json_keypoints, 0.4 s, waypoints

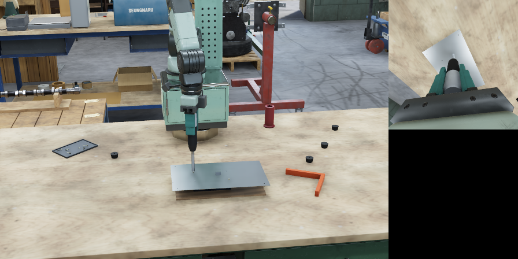R 446 -52 199, 0 0 -100, -94 35 0, 31. Camera 2013 -197 838, -92 9 -38, 10 99 -2
{"arm": {"points": [446.0, -51.5, 319.0, 469.7, -60.8, 199.0, 421.8, -43.1, 199.0]}}

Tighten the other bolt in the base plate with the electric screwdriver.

{"arm": {"points": [446.2, -51.9, 317.0, 465.1, -59.1, 197.0, 426.5, -44.9, 197.1]}}
